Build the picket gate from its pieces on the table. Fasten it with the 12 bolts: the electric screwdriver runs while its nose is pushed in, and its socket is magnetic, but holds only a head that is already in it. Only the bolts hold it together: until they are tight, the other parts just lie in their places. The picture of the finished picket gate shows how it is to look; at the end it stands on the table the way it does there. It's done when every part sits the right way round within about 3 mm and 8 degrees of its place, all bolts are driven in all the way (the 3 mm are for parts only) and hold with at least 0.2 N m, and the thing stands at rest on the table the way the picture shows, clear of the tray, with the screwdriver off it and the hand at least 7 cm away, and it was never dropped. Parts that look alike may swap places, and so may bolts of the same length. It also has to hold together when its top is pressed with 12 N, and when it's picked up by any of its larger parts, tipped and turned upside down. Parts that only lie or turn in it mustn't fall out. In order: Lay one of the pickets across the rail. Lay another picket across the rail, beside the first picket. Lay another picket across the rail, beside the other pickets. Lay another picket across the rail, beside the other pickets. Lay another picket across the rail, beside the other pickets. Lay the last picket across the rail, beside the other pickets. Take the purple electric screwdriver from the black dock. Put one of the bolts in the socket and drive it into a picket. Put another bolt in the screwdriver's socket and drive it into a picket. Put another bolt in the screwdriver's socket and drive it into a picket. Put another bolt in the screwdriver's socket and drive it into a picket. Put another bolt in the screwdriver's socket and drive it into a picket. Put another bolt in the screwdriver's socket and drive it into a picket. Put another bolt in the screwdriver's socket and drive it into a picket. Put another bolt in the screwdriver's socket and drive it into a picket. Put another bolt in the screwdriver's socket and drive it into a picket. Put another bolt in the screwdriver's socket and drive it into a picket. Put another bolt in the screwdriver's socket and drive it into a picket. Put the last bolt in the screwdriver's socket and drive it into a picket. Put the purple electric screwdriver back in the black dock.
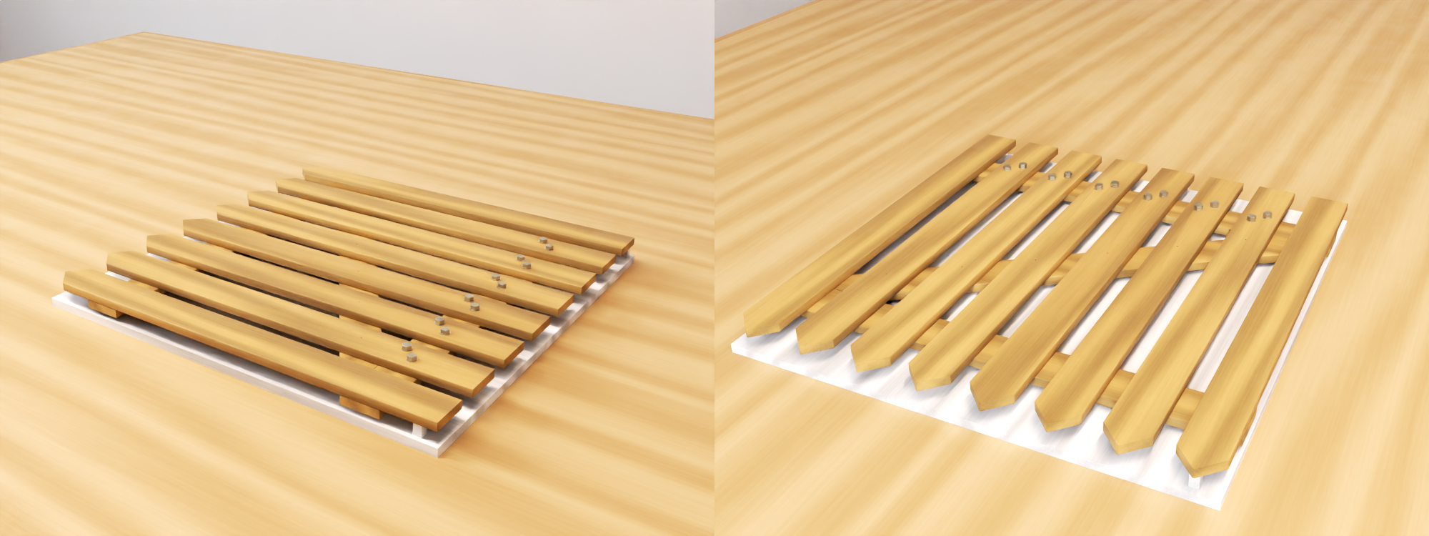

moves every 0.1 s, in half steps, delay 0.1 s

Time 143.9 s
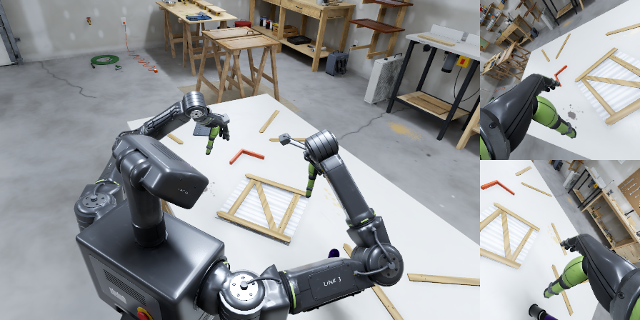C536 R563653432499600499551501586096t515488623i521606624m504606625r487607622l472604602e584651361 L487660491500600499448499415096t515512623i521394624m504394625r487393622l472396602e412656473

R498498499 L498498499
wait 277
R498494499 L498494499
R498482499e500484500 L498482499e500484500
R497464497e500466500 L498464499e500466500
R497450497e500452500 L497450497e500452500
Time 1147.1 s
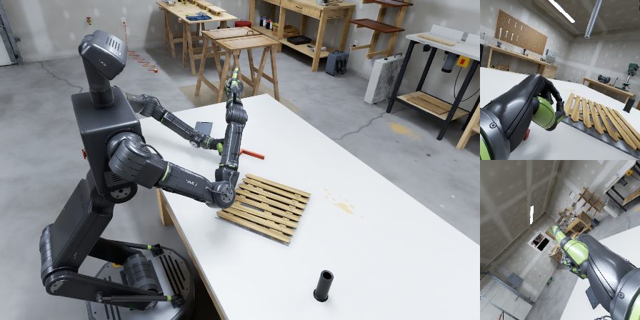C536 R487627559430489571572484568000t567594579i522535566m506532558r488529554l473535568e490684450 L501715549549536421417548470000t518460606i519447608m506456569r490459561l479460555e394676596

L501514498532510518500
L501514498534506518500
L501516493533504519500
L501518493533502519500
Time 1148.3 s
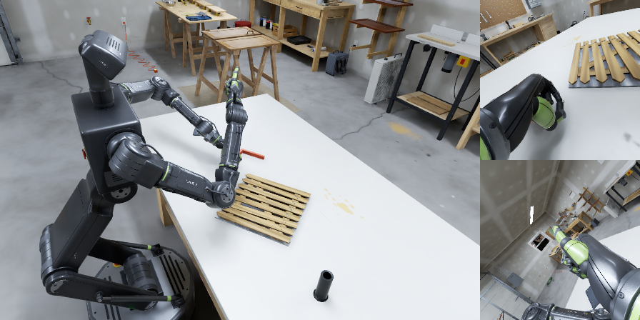C536 R487627559430489571572484568000t567594579i522535566m506532558r488529554l473535568e490684450 L502730549516594470401515496000t518460606i519447608m506456569r490459561l479460555e411656597

L502516494530486517500
L501518493527486514500
L501514493521488512500
L499508494515492507500
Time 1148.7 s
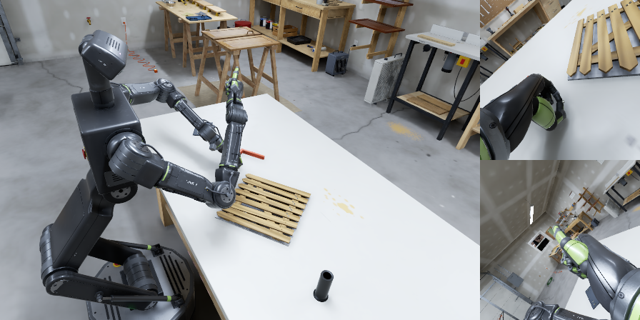C536 R488627559430489571572484568000t567594579i522535566m506532558r488529554l473535568e490684450 L502734549507599489401506489000t518460606i519447607m506456569r490459561l479460555e417656593

L498500499507496504500
hold
L498498499
hold
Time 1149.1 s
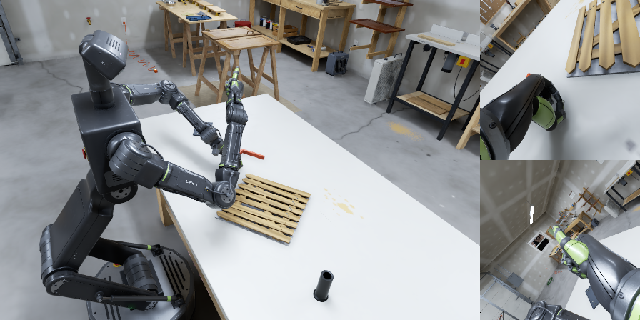C536 R487627559430489571572484568000t567594579i522535566m506532558r488529554l473535568e490684450 L502736549503600495401503485000t518460606i519447607m506456569r490459561l479460555e420657591

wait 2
L498502499
L498506499
L498508499
L498508499
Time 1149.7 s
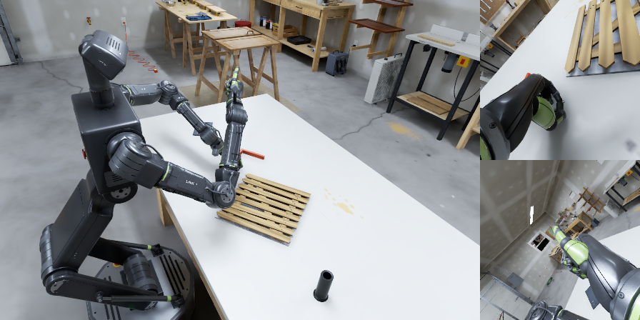C536 R488627559430489571572484568000t567594579i522535566m506532558r488529554l473535568e490684450 L502737549503600495401503485000t518460606i519447607m506456569r490459561l479460555e420658591

L498506499
L498498499t500499500
L497496497
hold
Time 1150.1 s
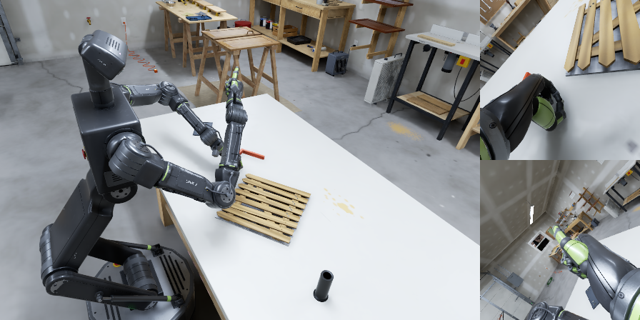C536 R487627559430489571572484568000t567594579i522535566m506532558r488529554l473535568e490684450 L502737549504600495401503485000t517460606i519447607m506456569r490459561l479460555e420658591

hold
hold
hold
hold
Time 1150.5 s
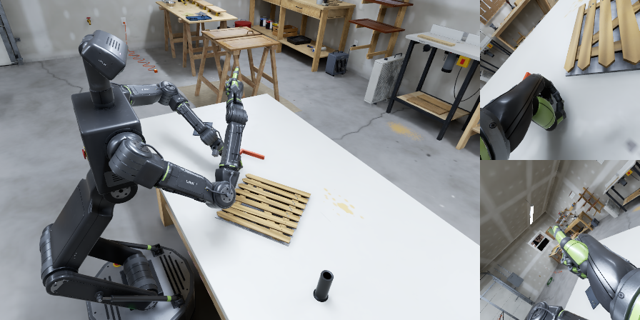C536 R488627559430489571572484568000t567594579i522535566m506532558r488529554l473535568e490684450 L502737549504600495401503485000t517460606i519447607m506456569r490459561l479460555e420658591

L500498497i500501500
Lt500499500i500501500
Lt500502500i500498500
Lt500505500i499496500
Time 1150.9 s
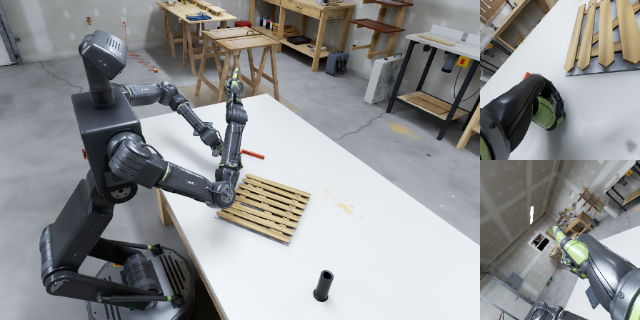C536 R487627559430489571572484568000t567594579i522535566m506532558r488529554l473535568e490684450 L502737549503600495401503485000t517460606i519447608m506456569r490459561l479460555e420658591

Li499495500
Lm500500502r500500502l500500501
Li500498500r500501503l500501502
Lm500500502r500501503l500501503
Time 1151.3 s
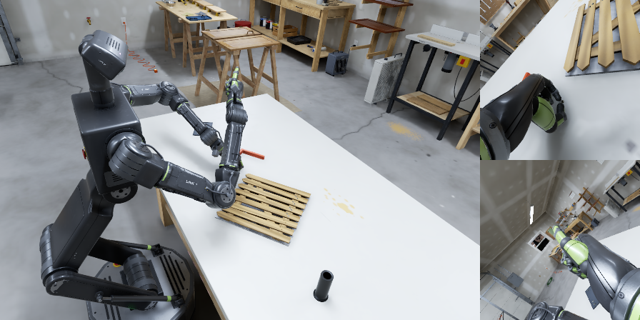C536 R488627559430489571572484568000t567594579i522535566m506532558r488529554l473535568e490684450 L502737549503600495401503485001t517465606i518442608m507456571r490459562l479460556e420658591

Li500499500m500500502r500500502
Lm500500502r500500502l500500502
L498494499m500500502
L498488499
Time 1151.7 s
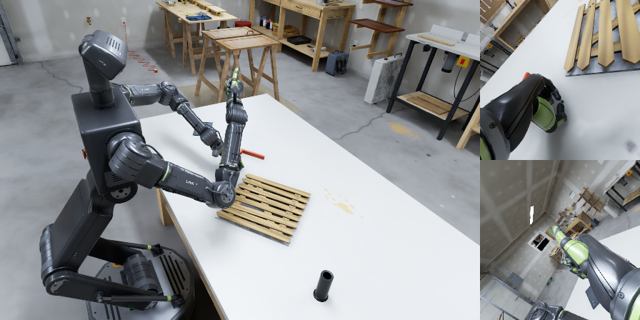C536 R488627559430489571572484568000t567594579i522535566m506532558r488529554l473535568e490684450 L502737549503600495401503485001t517465606i518441608m507456573r490459565l479461559e420658591

L498484499
L498482499
L498484499
hold
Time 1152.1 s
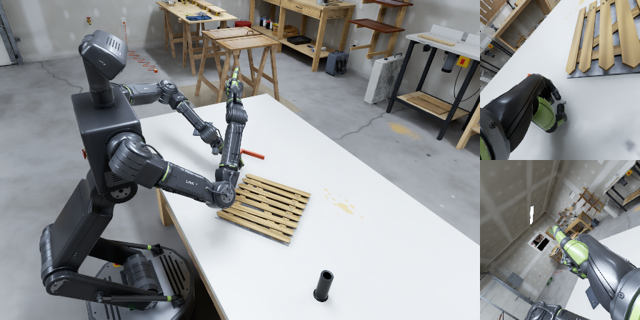C536 R487627559430489571572484568000t567594579i522535566m506532558r488529554l473535568e490684450 L502734549504600495401503485001t517465606i518441608m507456574r490459566l479461559e420657591

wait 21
Lt500499500i500502500
L499496502t500498499i500502499
L497496503t501494497i501506497m500500498r500500498l500500498
Lt502490495i502509495m500500497r500500497
